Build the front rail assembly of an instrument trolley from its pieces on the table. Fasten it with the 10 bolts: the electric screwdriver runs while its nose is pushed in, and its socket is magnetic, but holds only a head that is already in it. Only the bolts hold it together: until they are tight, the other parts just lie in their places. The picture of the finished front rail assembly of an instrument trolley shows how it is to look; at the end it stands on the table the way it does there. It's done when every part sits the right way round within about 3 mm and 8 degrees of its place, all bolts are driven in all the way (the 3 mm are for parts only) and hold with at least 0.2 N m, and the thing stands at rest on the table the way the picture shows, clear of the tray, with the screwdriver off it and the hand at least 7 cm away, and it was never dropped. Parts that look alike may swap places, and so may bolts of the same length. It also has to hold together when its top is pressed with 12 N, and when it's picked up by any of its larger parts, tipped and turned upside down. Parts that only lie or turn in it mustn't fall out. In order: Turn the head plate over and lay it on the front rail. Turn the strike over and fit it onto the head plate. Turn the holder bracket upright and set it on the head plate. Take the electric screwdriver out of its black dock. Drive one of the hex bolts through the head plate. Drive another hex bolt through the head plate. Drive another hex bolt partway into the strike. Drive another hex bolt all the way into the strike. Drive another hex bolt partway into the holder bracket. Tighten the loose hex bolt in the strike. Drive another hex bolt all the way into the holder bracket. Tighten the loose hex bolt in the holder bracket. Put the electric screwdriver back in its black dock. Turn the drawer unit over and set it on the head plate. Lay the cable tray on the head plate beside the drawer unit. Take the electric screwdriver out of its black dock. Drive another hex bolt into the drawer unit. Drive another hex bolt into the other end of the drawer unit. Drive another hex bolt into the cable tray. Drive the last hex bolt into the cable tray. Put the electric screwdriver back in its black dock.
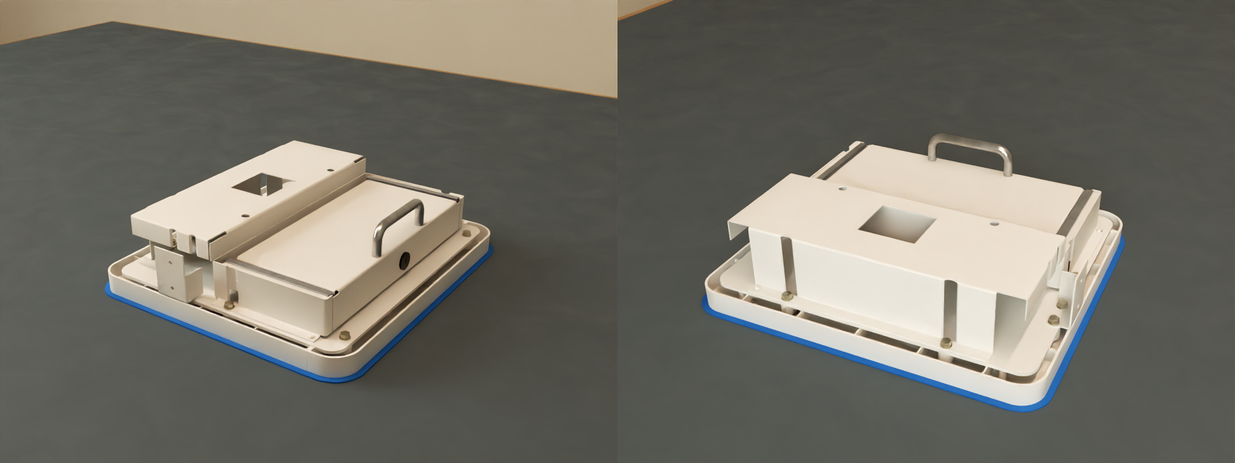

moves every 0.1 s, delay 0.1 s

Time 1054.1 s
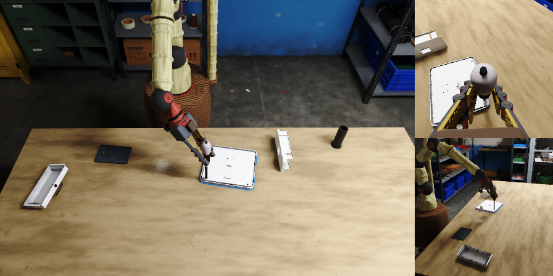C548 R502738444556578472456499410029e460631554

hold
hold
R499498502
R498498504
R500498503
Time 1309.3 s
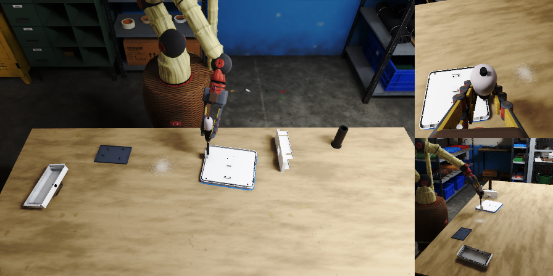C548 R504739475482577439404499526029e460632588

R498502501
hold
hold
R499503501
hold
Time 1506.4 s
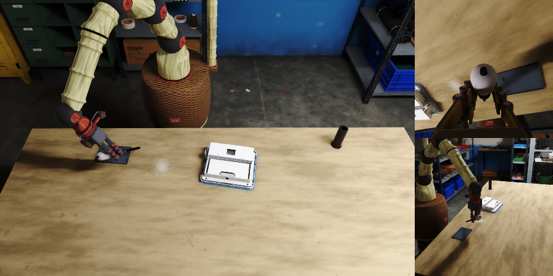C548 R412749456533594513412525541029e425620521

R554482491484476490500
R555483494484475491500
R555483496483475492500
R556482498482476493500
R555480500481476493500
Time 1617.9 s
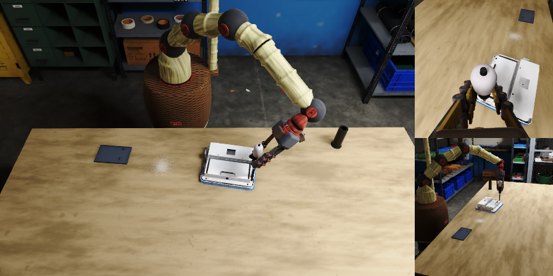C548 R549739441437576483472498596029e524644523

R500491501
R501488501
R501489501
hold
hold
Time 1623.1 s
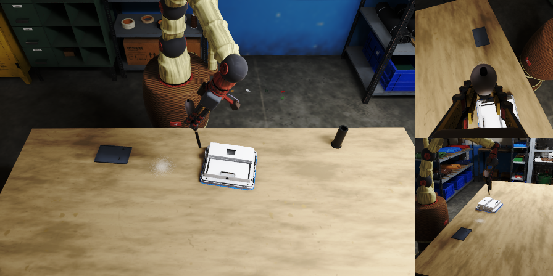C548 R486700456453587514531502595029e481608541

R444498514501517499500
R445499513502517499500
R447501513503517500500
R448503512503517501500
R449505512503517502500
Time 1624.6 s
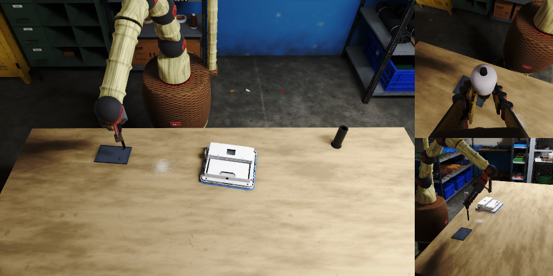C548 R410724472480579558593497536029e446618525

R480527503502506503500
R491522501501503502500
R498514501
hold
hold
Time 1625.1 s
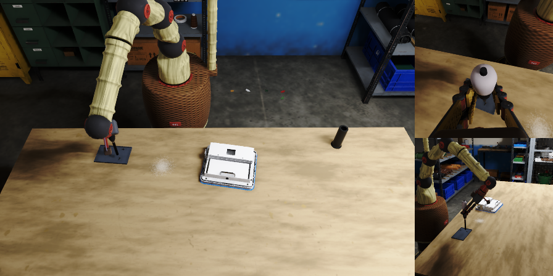C548 R403737473482576562596499528029e439627517

hold
hold
hold
hold
hold
hold
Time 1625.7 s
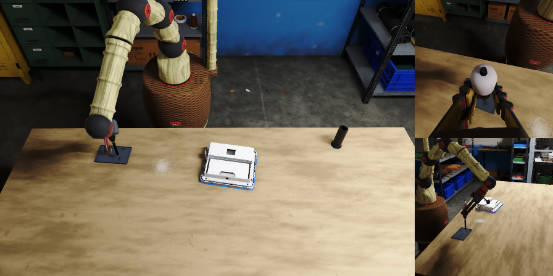C548 R403736473482577562596499529029e439626517

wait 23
R501499500
R502502500
R503503499
R503503499
R503503499
R502503500
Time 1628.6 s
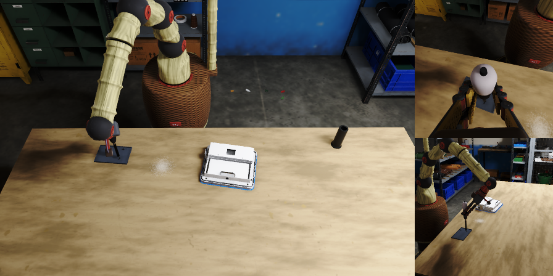C548 R404738472482577562596499529029e440627516

R502502500
R501501500
hold
R500500501
hold
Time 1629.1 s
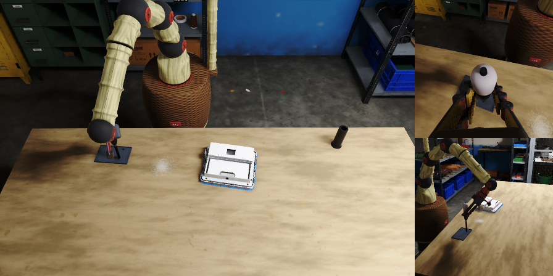C548 R404741472482577562596499529029e440629515

R501498501
hold
hold
hold
hold
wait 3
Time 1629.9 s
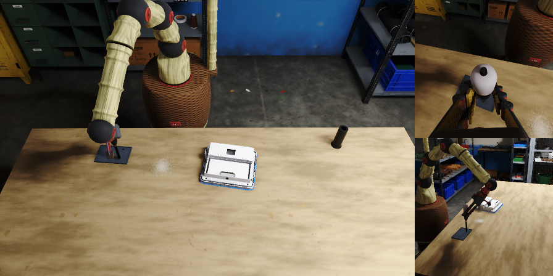C548 R404741472482577562596499529029e440629515

R500498502499499500500
R500498502498494499500
R500498503498489498500
R500498504497486498500
R500499504496484498500
R500499504496483498500
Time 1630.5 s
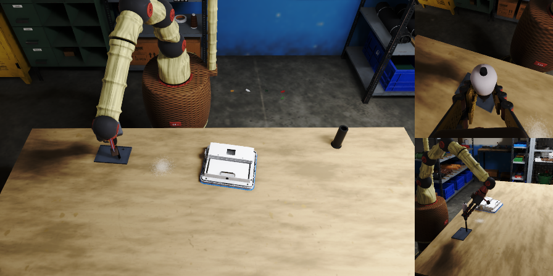C548 R404741472476579556591498542029e442625518

R500499503496483498500
R500499502497484498500
R500499501498483498500
R501498500498483499500
R502498500498483500500
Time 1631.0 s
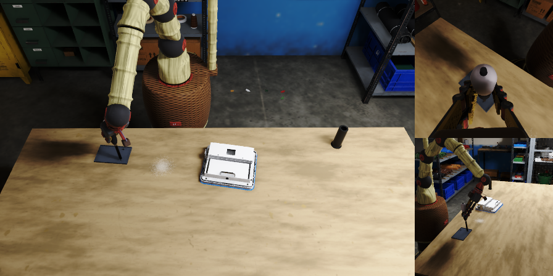C548 R404741473463583542573498568029e446619527

R502499499499483500500
R503498499499483501500
R504498498500483502500
R504498498500483502500
R505498497501483502500
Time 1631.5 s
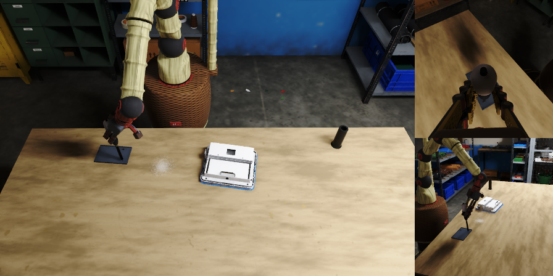C548 R405741472450583525545501589029e452614535

R506498497501483503500
R507498497501483504500
R507499496501484504500
R507499497502486503500
R507498497502488503500
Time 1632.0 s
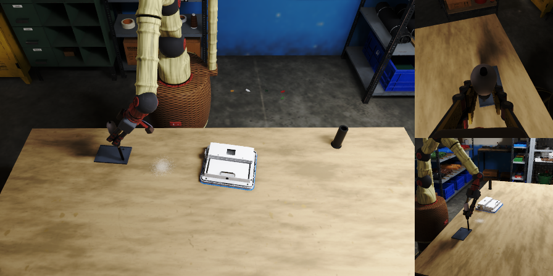C548 R408741470440579511519501598029e456612538

R504498499501493502500
hold
hold
hold
Re500506501
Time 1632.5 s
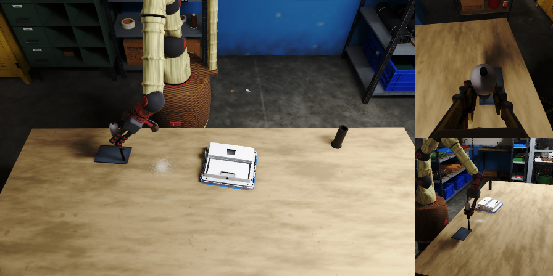C548 R410741468437577506508499600029e457612539

hold
hold
hold
hold
hold
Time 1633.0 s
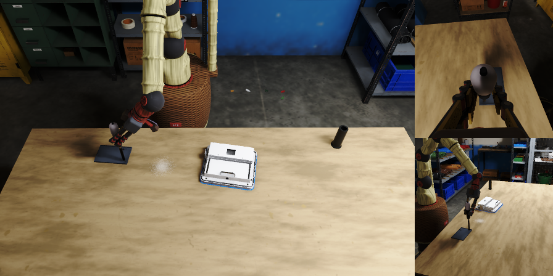C548 R410741469437577506508499600029e457613541

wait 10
R501499500500501500500
R502499498500503500500
R502500497500505500500
R502500497500505500500
R502499498500505500500
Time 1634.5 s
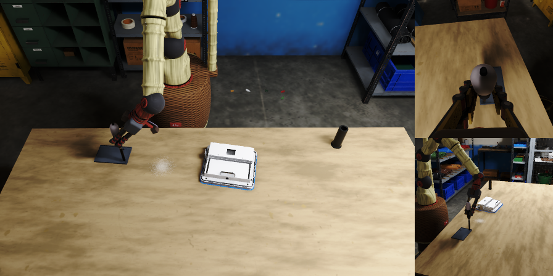C548 R411741468437577509512499599029e458614538

R502499498499505500500
hold
hold
R500499501
hold
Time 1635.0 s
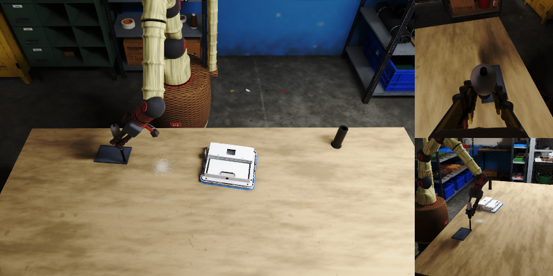C548 R412741466437577512518499598029e458615536

hold
hold
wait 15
R498495502499501499500
R497491503498502498500
R491491508495504494500
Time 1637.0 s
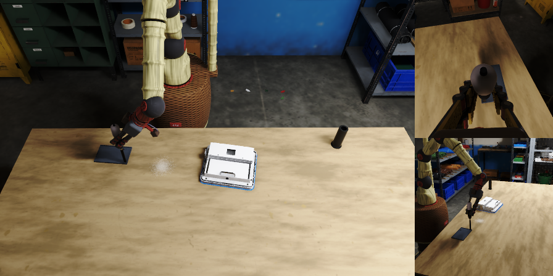C548 R412740467438577512519499598029e458615536

R484496515491508489500
R478502522488513483500
R475505524487516479500
R475507524487518478500
R476509524488519478500
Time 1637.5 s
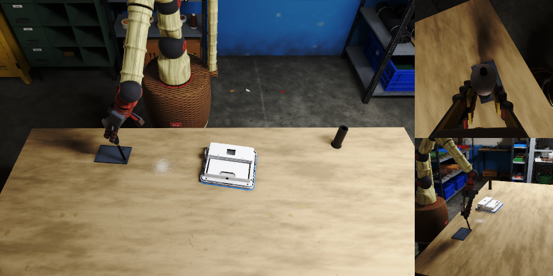C548 R403741475460591508537508593029e450609548

R478511523490519477500
R480512522492519476500
R483514520494520476500
R486516519495520476500
R490516518497519476500
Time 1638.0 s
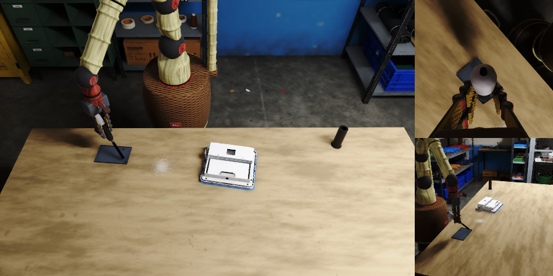C548 R392748486505600497569499572029e434610553

R493514516499517478500
R496510512500513482500
R499506508500509487500
R500502504500505493500
hold
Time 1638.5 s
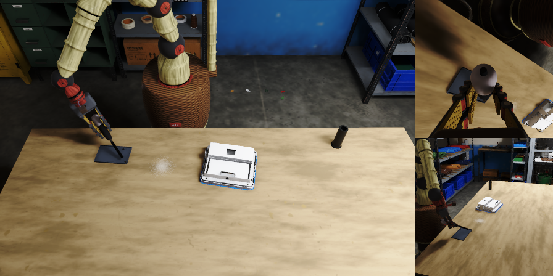C548 R388756493539592489581472551029e416618551

hold
hold
hold
hold
hold
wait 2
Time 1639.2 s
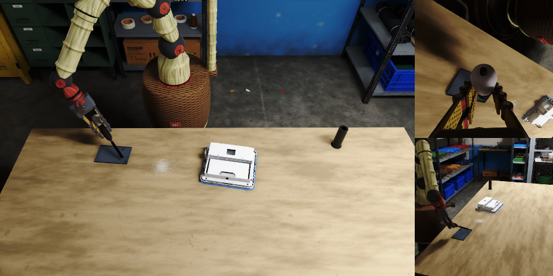C548 R388756493540591489581470550029e415618551

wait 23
R501498500
R502499499
R503500498
R504500497
R503500497
R503500498
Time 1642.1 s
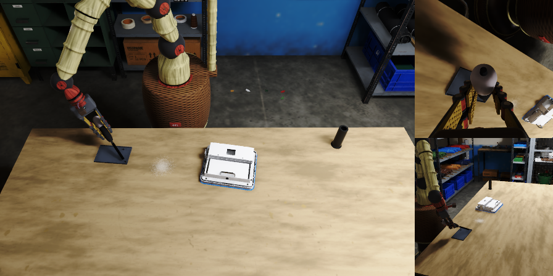C548 R389757492540591489581470550029e415619550

R502500499
R502500499
R502500499
R501500500
R501500501
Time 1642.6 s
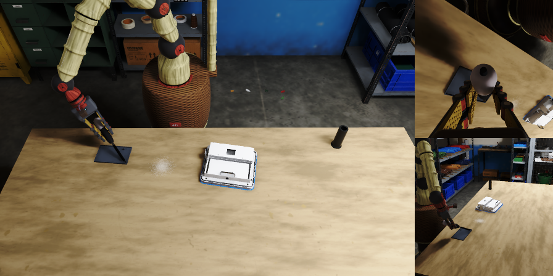C548 R390759491540591489581470550029e415619548

R501501501
R501498501500500500500
hold
hold
R501497501
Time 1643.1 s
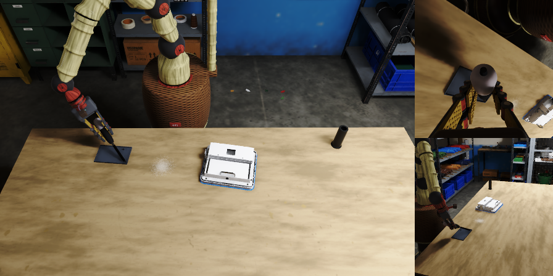C548 R390759491541590488581470550029e415620548

hold
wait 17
R501498500
R502498499
R502498499
R503498499
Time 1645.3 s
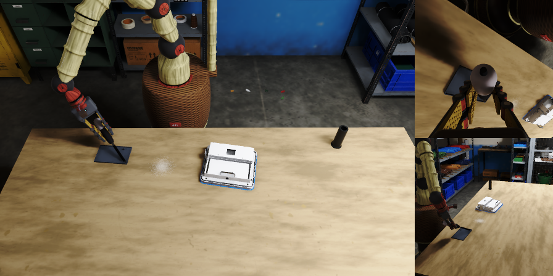C548 R390759490541591489581470550029e415620548

R504498500
R504498501
R503498502
R501499502
R500499501501500500500
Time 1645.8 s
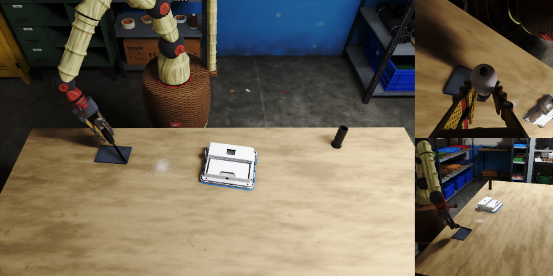C548 R391759490541591488581470550029e415619548

R499498500
R499498499
R498498498
hold
hold
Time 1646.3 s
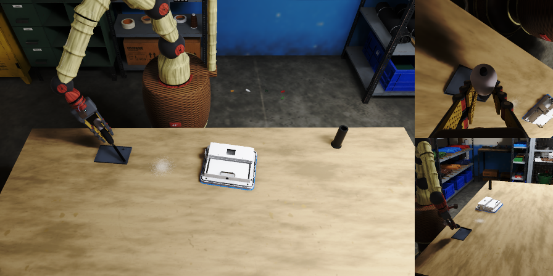C548 R390759490542590489581469550029e414620547

R501498501
R502498502
R503498502
R503498502
R503498502
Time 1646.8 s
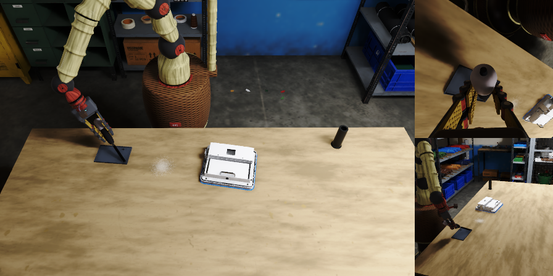C548 R390759490541590489581470550029e415620548

hold
hold
hold
hold
R501498502
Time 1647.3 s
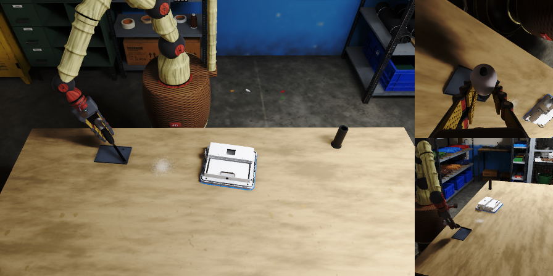C548 R391759490541591488582470549029e415619548

R500497503
R498496504
R497494505
R496493506
R496492506
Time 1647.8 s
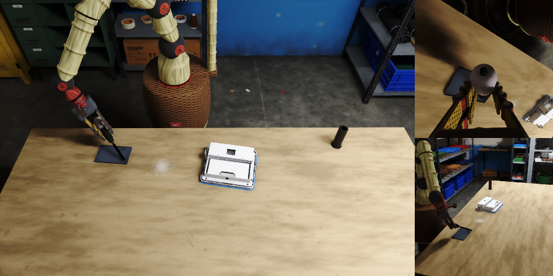C548 R389758492541591489581470549029e415619549

R497492506
hold
hold
hold
hold
